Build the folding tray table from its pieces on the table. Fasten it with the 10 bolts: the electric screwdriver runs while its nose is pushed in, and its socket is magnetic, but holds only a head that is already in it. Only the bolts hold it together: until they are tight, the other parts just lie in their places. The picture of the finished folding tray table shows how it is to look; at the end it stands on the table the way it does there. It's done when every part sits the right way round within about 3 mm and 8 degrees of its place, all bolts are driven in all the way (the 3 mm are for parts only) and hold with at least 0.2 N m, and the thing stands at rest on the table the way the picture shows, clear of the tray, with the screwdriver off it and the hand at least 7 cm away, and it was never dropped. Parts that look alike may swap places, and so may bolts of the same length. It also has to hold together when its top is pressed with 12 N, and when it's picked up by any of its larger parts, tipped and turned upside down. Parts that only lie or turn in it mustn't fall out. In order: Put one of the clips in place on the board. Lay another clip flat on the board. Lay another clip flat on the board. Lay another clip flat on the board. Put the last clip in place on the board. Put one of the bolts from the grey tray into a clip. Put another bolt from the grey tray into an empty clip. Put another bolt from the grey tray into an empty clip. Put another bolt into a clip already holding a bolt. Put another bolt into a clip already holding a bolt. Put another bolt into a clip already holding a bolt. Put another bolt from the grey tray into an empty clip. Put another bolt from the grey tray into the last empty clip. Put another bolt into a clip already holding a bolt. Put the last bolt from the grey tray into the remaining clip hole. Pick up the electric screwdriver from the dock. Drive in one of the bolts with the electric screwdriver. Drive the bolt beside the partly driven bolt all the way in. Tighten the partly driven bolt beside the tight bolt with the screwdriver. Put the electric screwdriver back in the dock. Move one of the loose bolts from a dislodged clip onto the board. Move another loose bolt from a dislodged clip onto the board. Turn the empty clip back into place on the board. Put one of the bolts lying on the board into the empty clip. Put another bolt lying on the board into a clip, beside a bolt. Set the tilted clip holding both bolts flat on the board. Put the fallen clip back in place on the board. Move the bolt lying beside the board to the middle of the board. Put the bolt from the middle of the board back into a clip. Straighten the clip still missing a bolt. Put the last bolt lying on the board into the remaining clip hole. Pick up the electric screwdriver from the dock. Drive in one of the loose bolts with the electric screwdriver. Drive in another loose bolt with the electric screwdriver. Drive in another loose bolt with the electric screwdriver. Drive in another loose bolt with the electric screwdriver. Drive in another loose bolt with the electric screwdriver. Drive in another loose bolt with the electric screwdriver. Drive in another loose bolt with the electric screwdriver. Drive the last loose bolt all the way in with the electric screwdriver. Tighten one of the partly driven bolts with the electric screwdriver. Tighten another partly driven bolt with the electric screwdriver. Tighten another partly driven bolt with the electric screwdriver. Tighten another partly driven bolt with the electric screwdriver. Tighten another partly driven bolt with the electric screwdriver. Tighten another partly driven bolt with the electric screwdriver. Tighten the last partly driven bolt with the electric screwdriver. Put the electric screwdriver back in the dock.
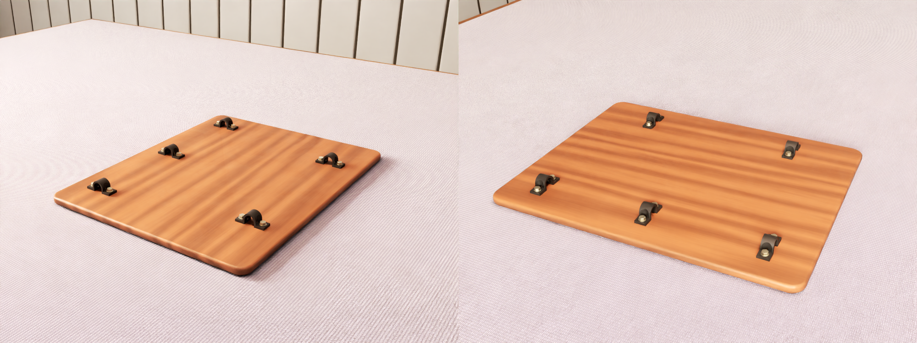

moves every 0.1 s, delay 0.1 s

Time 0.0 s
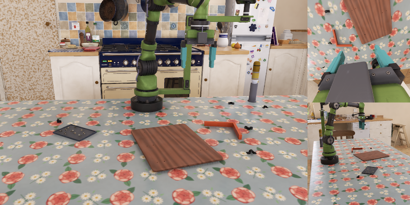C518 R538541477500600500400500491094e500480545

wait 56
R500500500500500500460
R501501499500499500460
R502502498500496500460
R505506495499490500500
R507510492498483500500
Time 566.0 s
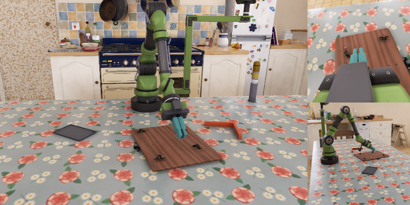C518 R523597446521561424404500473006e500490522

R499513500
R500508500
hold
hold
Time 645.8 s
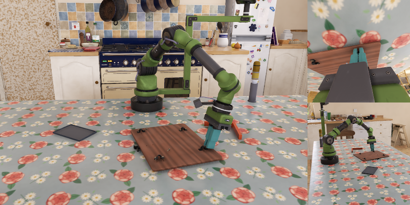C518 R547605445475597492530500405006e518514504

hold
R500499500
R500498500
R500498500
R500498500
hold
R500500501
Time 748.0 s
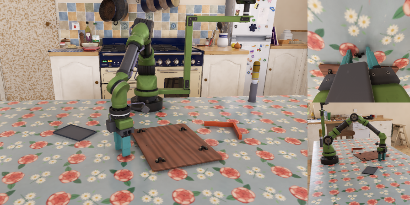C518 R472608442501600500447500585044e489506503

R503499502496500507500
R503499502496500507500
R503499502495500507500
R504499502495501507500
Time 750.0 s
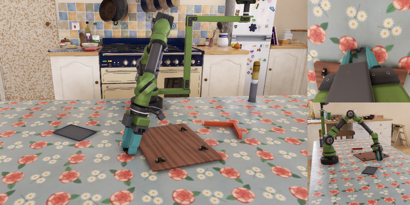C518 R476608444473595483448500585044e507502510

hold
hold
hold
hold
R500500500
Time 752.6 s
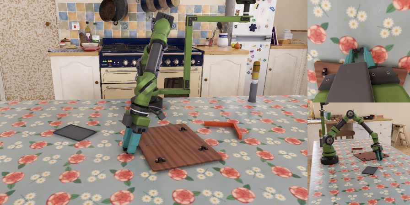C518 R476607444473595483447500585031e507501510

R500490500
R500491500
R500493500
R500493500
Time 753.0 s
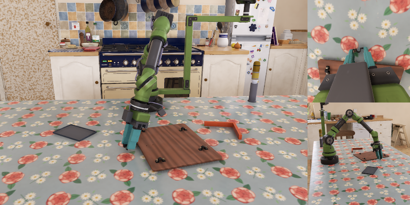C518 R476604444473595483447500585031e507500512

R500490500
R500483500
R501478500499501499500
R503482500497504494500
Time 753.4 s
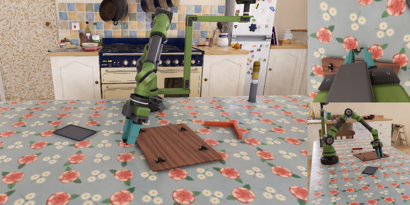C518 R476598444473595483448500585031e507498514

R505489500494508489500
R508496501490513482500
R512499502486518476500
R514499502485523471500
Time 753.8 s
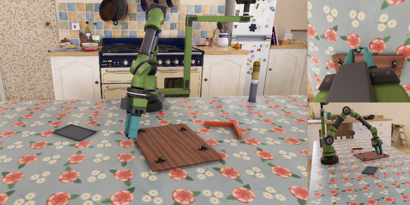C518 R480594444492596472467524591031e498491520

R515498502487525468500
R514497503489525469500
R513497503491524471500
R512497503493522473500
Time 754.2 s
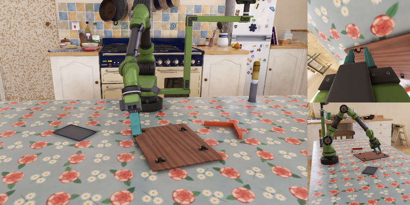C518 R485593445517588455511544589031e487488524

R511497503495521475500
R511498504497520476500
R511498504497521475500
R511497504497524473500e501500499
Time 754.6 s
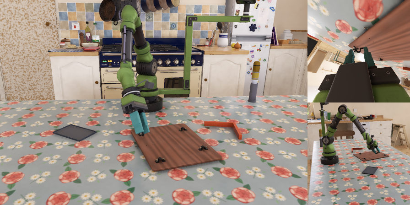C518 R490592447531575442552538576031e474488528

R510497504498526473500
R509496504497527474500
R507497504497527476500
R505500503498521482500
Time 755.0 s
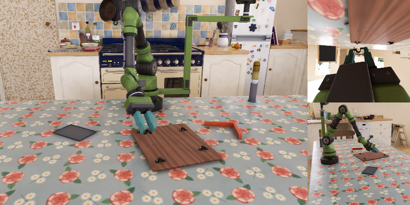C518 R495591449531558424589510544031e476488527

R504506502498514488500
R502516502499508494500
R501522501
R500519500500501499500
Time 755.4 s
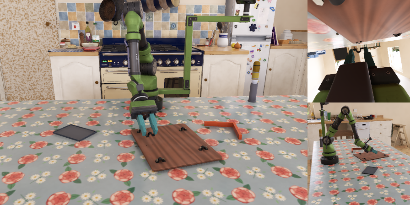C518 R496595450526553419595500531031e477490522

R501511500
hold
R500501500
hold
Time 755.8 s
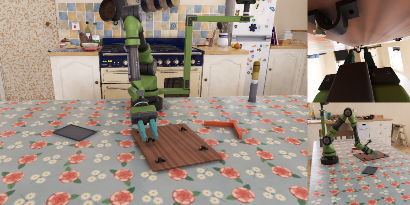C518 R496599449526553419595500531031e476494517

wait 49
R500501500
R500503501
R499505501
R499505502
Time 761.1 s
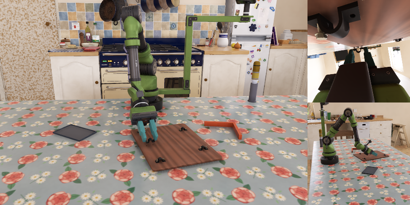C518 R496601450526553419595500531031e476495516

R499504501
R500504500
R500503500
R500502500
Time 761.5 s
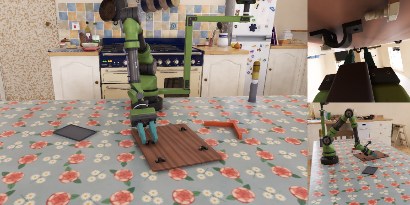C518 R496602450526553419595500531031e475496515

hold
R500501500
R500502500
R500502500
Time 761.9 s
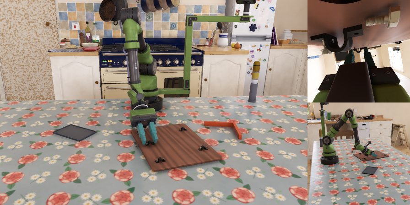C518 R496603450526553419595500531031e475497514

R500502500
R500502500
R500502500
R500502500
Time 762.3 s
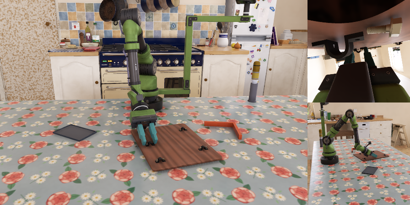C518 R495604450526553419595500531031e475498513

R500502500
R500503500
hold
R500500500500500500500
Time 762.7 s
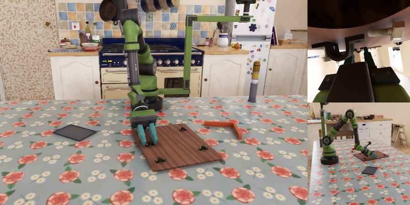C518 R495604450526552419595500531031e475498513

hold
hold
hold
hold
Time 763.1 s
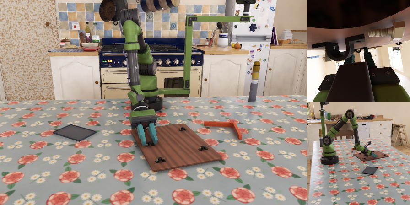C518 R495604450526552419595500531031e475498513

hold
hold
hold
hold
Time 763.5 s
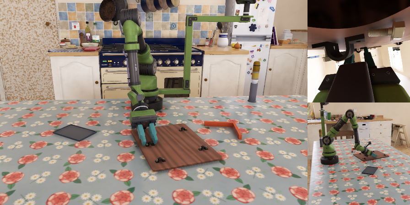C518 R495604450526552419595500531031e475498513

R500500501
hold
R500500500500500500515
R500500500500500500513
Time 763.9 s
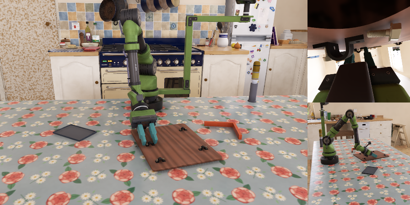C518 R495604450526552419595500531031e475498513

hold
R500500500
hold
hold
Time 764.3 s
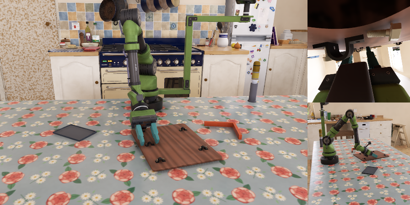C518 R496604450526552419595500531044e475498513

hold
hold
hold
hold
